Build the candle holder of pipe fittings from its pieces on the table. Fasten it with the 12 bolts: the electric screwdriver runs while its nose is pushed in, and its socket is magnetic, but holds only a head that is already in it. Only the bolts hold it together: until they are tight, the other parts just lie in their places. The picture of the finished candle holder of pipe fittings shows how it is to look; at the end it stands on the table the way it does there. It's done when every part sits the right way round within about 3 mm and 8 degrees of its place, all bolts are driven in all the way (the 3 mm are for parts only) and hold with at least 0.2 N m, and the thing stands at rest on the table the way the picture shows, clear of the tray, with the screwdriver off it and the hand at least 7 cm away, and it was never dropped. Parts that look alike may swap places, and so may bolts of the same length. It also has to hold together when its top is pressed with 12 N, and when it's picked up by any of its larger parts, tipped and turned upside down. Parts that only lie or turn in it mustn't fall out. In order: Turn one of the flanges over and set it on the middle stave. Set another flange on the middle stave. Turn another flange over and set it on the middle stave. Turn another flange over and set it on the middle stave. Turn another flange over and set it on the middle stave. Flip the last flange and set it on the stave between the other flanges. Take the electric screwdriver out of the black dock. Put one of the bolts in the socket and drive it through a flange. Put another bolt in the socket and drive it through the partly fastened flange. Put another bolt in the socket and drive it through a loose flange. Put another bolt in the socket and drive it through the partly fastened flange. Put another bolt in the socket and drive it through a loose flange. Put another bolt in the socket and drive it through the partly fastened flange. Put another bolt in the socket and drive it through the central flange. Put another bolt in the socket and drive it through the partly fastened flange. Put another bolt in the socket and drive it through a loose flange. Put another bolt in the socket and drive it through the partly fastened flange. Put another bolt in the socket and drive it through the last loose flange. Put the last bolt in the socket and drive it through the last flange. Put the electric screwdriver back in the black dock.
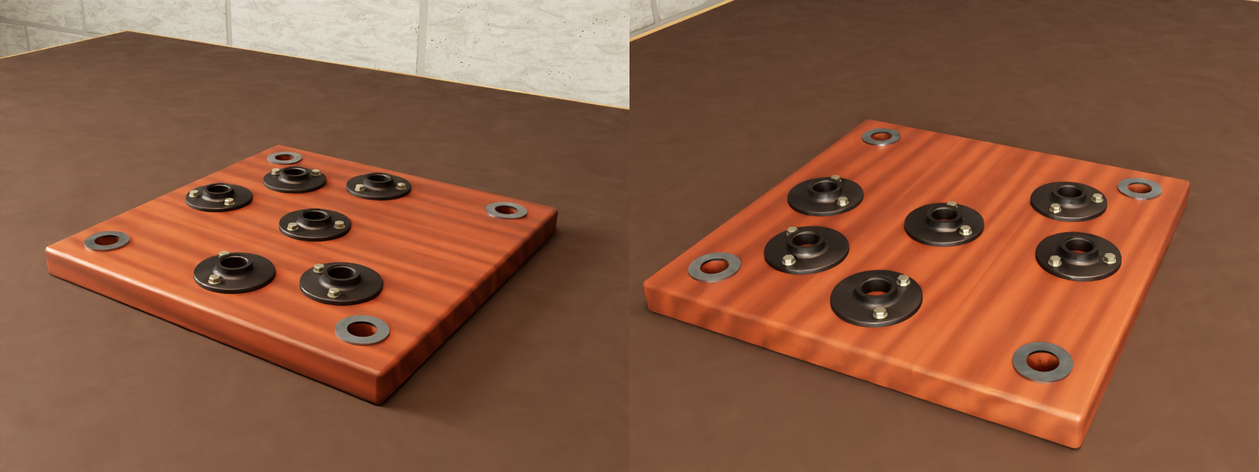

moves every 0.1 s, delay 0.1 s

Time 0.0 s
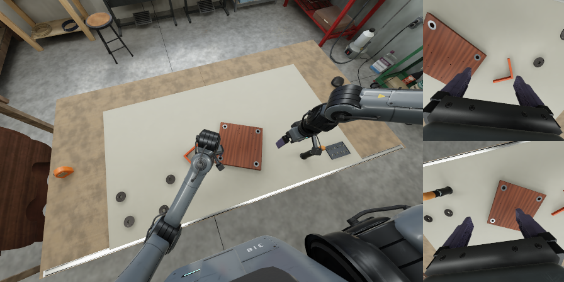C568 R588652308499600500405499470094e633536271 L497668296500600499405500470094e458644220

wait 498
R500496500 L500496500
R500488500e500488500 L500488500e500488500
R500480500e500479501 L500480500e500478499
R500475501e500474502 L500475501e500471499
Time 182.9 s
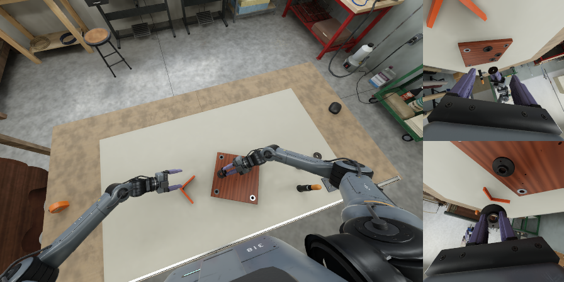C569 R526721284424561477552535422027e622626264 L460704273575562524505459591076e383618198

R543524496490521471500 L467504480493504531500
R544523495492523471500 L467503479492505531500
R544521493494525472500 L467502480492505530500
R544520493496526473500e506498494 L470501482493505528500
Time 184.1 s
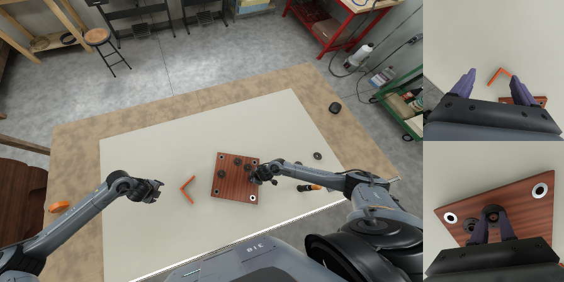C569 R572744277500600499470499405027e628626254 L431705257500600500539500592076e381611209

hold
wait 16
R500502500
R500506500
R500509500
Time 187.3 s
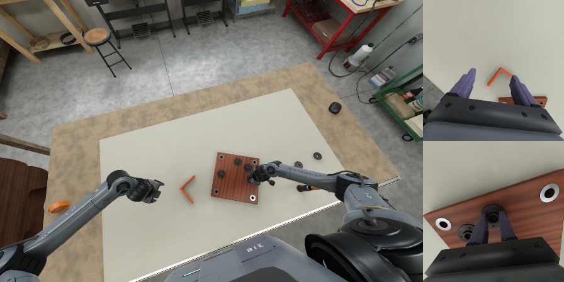C569 R572751277500600499471500404027e624630254 L431705257500600500538500592076e381611209

R502500501
hold
R500501502
R499501501
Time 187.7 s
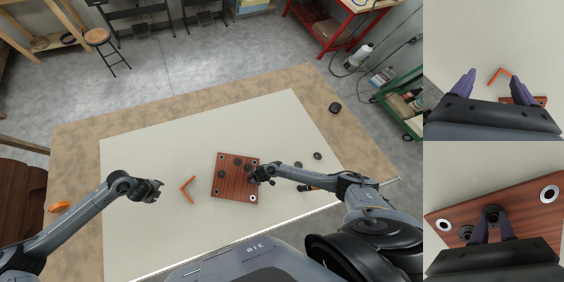C569 R572751277500600499471499404027e624630254 L431705257500600500538500592076e381611209

R499501500
hold
R500500499
hold
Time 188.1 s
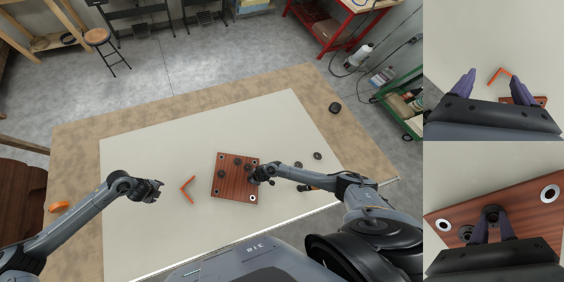C569 R572752277501600499471500404027e624630254 L431705257500600500538500592076e381611209

R501501500
hold
R500502500
hold
hold
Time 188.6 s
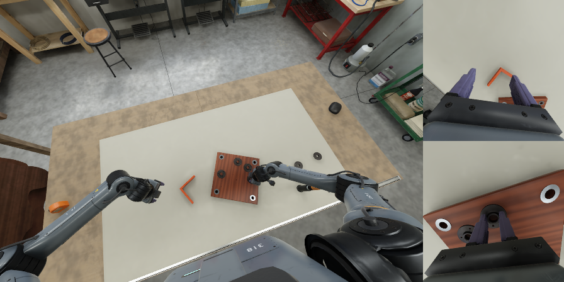C569 R572752277500600500471500404027e624630254 L431705257500600500538500592076e381611209

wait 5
R500501500
R500500500500500500517
hold
hold
hold
hold
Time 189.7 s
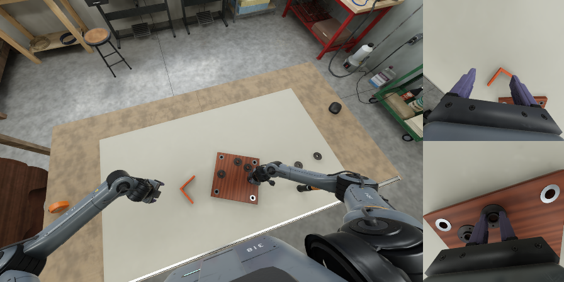C569 R572752277500600500471500404033e624630254 L431705257500600500538500592076e381611209

hold
R500499500
R500497500
R501493500
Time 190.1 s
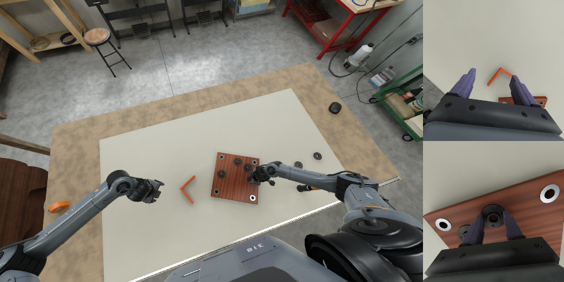C569 R572751277500600500471500404044e624630254 L431705257500600500538500592076e381611209

R501488500
R500483500
R499481500
R500483500
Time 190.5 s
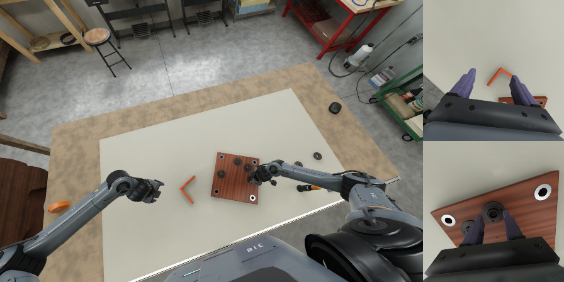C569 R572745277500600500471500404044e627627254 L431705257500600500538500592076e381611209

R499488500
R499493501
R500497500
R500499500
